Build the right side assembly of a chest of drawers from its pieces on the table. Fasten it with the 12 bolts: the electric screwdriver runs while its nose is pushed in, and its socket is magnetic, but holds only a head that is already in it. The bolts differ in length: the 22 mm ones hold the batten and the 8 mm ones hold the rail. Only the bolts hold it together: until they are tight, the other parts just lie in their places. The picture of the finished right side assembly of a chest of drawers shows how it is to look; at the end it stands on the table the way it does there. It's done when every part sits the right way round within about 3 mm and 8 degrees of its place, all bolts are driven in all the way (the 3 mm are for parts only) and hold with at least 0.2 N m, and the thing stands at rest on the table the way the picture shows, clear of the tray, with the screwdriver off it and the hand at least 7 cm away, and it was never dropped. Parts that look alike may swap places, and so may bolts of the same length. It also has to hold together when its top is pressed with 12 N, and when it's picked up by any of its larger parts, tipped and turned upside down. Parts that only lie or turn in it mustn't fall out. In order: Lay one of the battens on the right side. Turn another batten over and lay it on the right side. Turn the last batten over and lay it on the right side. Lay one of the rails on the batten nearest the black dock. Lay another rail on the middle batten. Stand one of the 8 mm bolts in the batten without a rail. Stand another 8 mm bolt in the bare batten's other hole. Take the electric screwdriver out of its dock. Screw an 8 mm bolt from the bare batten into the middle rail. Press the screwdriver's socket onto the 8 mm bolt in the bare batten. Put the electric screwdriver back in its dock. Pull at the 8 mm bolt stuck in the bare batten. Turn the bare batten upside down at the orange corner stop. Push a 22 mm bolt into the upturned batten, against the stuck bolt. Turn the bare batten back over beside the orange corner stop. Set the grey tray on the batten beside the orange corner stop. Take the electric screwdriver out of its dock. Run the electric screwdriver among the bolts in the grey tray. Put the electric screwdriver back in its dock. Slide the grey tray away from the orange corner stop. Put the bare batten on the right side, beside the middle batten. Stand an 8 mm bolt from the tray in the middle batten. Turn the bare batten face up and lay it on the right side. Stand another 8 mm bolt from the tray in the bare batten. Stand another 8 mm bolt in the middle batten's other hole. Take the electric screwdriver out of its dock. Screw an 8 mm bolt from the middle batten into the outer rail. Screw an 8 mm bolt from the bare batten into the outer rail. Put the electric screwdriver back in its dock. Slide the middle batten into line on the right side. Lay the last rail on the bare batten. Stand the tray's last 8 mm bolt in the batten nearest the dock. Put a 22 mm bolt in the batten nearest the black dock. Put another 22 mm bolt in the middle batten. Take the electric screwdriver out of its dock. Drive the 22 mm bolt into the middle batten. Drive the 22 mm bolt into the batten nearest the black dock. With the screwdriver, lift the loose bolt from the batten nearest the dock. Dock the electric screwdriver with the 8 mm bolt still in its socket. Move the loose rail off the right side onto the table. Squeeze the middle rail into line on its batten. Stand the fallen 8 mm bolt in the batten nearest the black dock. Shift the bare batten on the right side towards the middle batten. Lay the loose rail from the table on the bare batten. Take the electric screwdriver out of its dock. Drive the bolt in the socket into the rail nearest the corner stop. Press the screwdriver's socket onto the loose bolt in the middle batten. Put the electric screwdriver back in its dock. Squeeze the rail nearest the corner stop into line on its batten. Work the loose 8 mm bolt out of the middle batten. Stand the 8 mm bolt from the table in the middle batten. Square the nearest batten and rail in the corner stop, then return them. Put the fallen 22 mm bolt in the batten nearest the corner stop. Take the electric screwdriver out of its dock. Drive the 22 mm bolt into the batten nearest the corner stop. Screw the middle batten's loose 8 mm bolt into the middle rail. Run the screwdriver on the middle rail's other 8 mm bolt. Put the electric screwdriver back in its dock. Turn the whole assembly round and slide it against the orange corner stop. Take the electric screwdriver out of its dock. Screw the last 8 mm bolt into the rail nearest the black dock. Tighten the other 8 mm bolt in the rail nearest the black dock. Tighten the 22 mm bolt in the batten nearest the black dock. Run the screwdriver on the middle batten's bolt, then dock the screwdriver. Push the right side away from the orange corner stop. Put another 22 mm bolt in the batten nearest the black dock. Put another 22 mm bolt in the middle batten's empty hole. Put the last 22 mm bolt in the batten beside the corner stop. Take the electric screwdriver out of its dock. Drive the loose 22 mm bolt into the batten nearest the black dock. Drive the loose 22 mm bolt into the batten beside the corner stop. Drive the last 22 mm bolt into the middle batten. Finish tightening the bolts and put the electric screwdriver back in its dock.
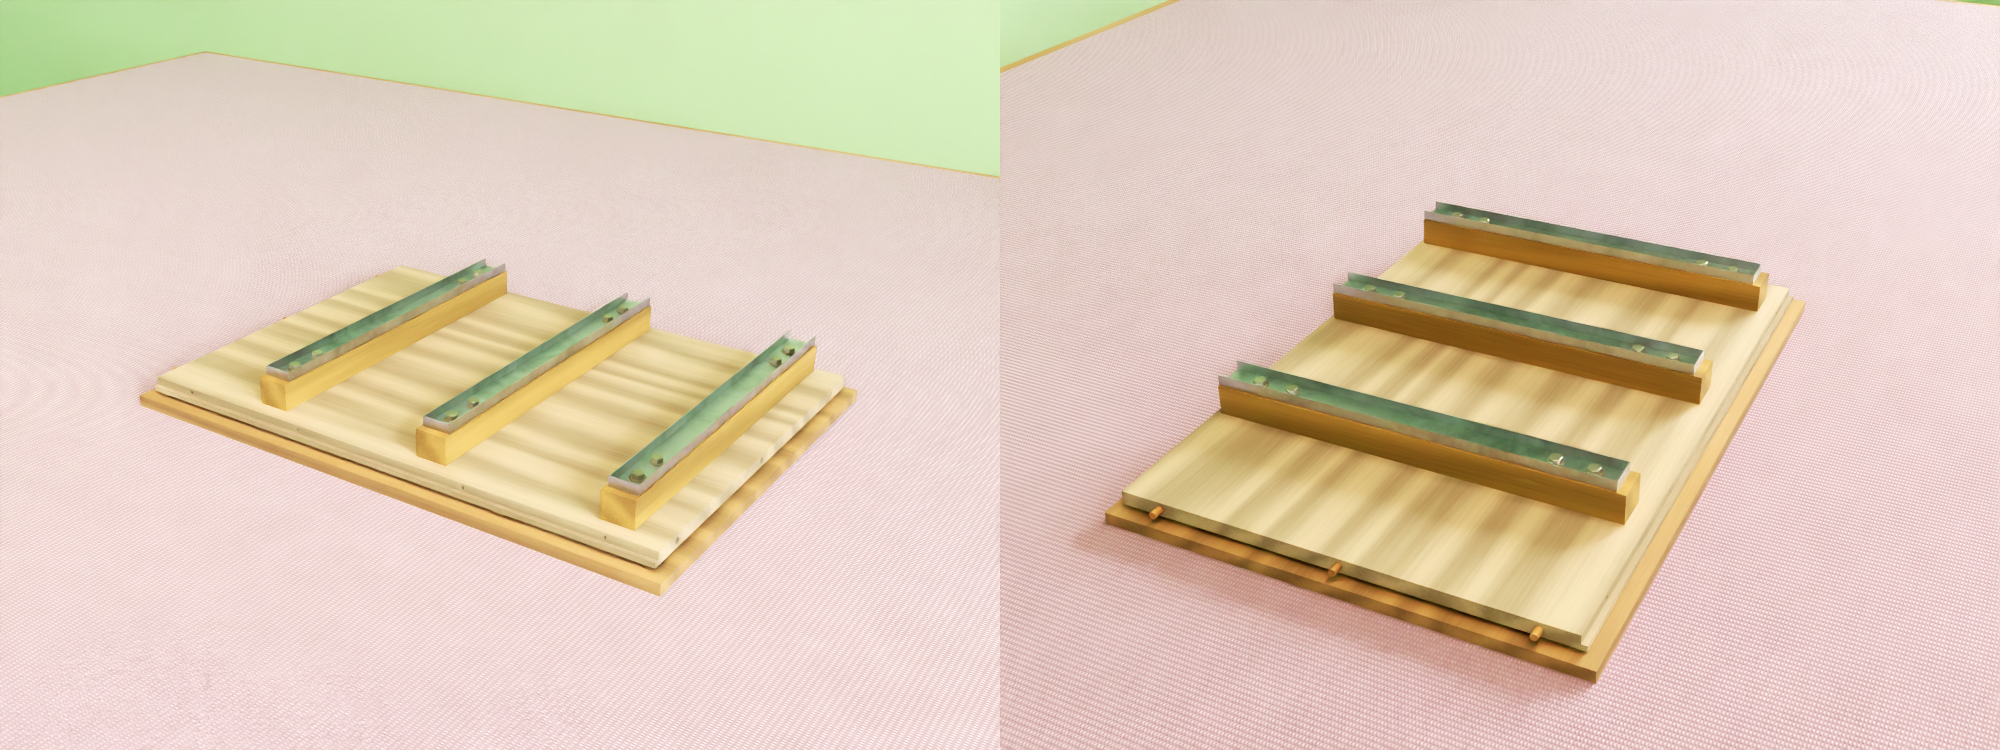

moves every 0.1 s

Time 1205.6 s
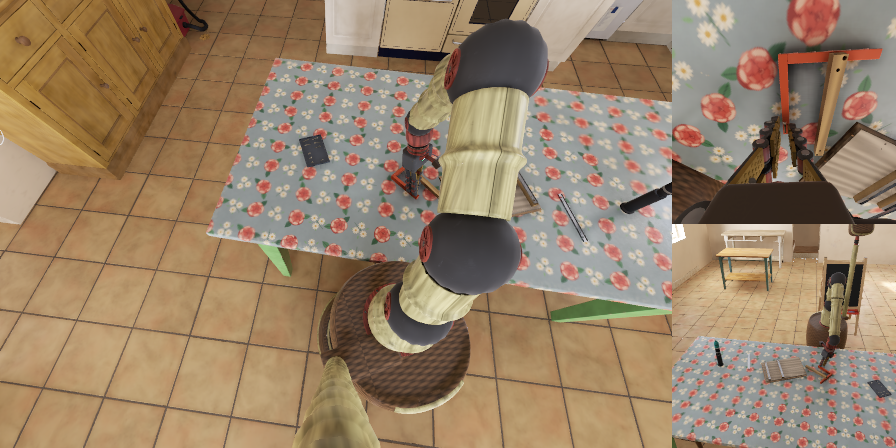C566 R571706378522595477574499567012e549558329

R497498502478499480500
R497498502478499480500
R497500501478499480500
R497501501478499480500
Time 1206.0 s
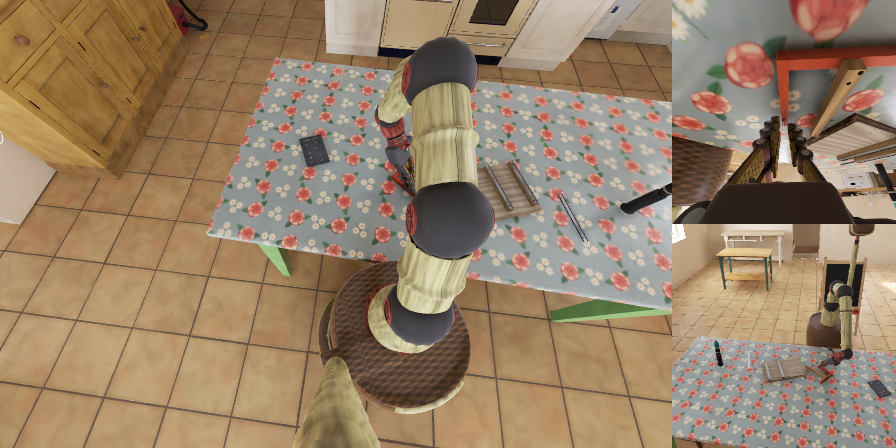C566 R571706379547573450573500568012e540574346

R498503500479500480500
R499504500480500480500
R499504499482500483500
R498503498486500487500
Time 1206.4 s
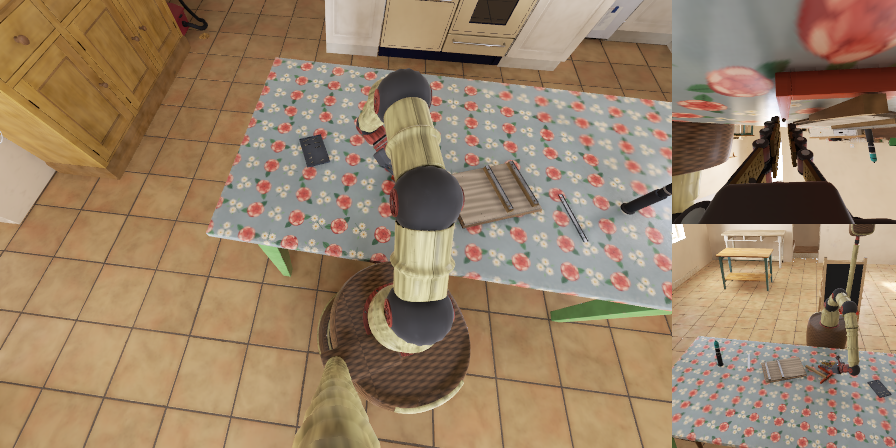C567 R570708379562541433573499568012e533597359

R499501499490499491500
R500501498494499495500
hold
R500499499499500499500
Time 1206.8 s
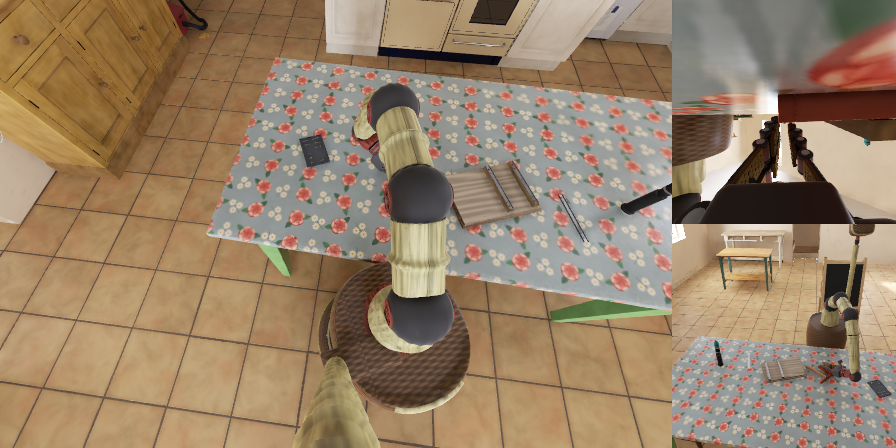C567 R570709379566529430573499569012e531605362

hold
hold
hold
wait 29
R500499498
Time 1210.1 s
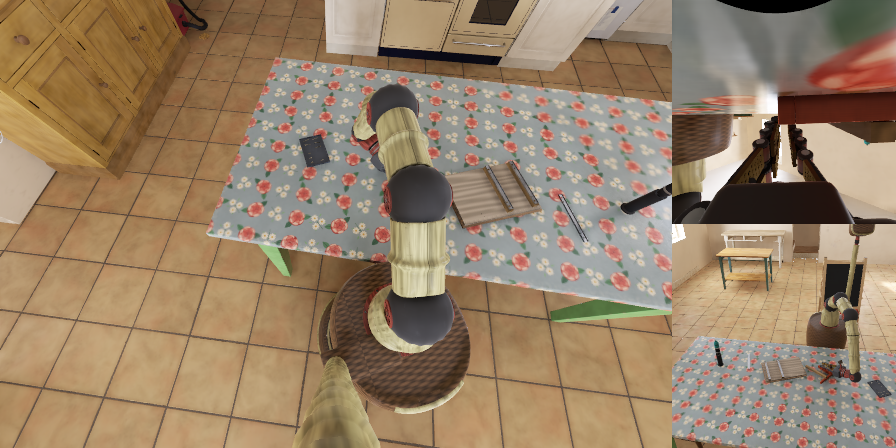C567 R570709379566528430573499569012e531606363

R500500498
R500502499
R500502499
R500502499
